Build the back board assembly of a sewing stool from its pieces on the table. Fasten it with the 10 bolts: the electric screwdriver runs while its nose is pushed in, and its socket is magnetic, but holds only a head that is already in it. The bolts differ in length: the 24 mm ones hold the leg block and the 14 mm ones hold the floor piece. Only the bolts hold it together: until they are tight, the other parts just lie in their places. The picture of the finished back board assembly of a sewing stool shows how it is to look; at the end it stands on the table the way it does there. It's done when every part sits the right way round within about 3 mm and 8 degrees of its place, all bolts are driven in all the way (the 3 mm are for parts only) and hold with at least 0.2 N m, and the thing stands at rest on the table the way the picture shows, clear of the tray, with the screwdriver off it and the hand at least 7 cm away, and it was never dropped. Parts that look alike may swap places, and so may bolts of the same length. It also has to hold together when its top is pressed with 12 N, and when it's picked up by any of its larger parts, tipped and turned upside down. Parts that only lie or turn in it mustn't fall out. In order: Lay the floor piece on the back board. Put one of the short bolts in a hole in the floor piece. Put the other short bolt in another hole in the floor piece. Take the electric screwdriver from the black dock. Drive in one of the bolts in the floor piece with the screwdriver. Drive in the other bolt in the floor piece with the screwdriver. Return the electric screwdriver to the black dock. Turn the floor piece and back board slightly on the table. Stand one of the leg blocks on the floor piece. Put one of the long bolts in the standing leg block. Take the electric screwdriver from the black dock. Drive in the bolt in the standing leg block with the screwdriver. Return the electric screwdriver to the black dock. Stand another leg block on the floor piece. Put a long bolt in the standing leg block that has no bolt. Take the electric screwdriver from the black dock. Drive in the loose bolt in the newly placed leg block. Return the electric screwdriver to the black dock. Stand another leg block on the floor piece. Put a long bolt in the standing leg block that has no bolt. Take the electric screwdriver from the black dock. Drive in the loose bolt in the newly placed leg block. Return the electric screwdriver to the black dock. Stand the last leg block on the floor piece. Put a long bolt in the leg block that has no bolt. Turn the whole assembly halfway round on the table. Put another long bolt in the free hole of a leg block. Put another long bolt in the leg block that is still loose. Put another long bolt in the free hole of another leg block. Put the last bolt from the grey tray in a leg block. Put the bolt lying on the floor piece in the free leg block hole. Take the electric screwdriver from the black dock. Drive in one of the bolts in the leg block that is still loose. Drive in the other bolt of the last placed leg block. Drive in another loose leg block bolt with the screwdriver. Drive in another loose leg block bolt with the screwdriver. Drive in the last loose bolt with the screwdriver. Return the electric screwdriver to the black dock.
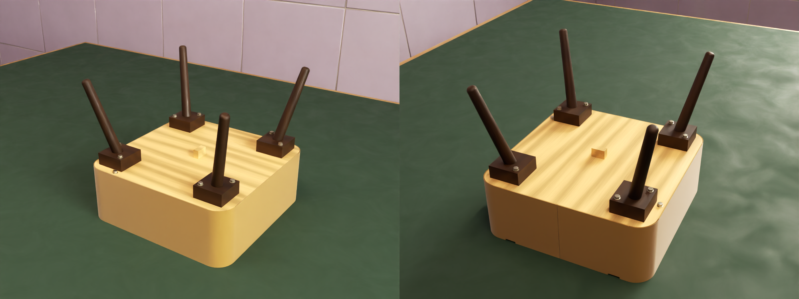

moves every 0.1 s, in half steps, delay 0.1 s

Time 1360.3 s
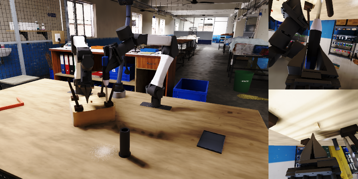C517 R441590481511587451599497517000 L463545474427542446558497419034

L509488490494498502500
L508492499498500501500
L505496507500502500500
L501494510501502502500
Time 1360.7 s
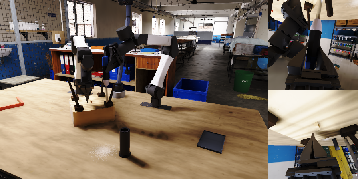C517 R441590481511587451599497517000 L464545475427542447558498418034

L497490510500502506500
L493482505499500509500
L487472498495500510500
L487470494493500511500
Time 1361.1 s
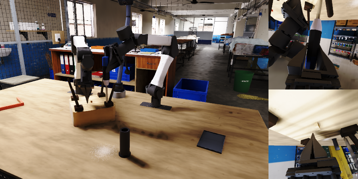C517 R441590481511587451599497517000 L463545475426542447558498419034

L493472492493500509500
L495470491
L494470494
hold
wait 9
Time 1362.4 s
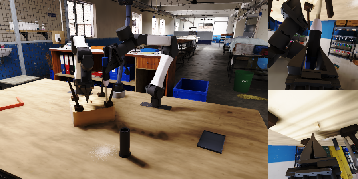C517 R441590481511587451599497516000 L463546474427542447558498419034

hold
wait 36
L499490498497500503500
L510522505504500492500
L521550512511500483500
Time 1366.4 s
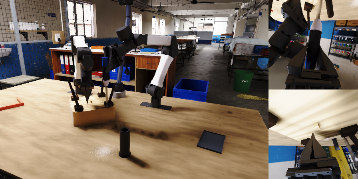C517 R441590481511587451599497516000 L463546474427543447558498419034

L533574520519500474500
L544600529524500466500
L556622538531500455500
L568646548538500446500
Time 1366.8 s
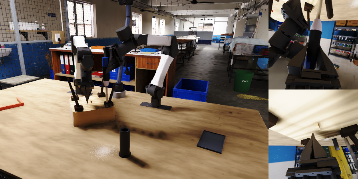C517 R441590481511587451599497516000 L464547475427543447558498419034

L582668558546500437500
L587672560547500435500
L585670561547500435500
hold
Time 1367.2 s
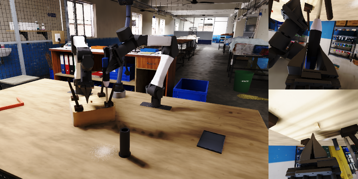C517 R441590481511587451599497516000 L464548475427544447558498418034

L586670559
L587670560
L587670560549500434500
hold
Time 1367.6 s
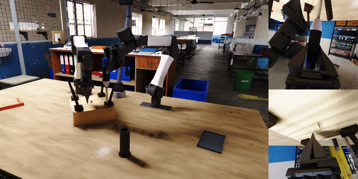C517 R441590481511587451599497516000 L464548475427544447558498418034

hold
hold
L587672560
hold
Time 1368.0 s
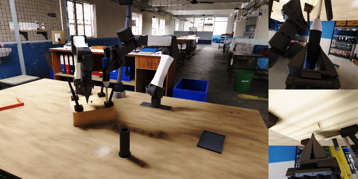C517 R441590481511587451599497516000 L464548475427544447558498418034

hold
hold
hold
hold
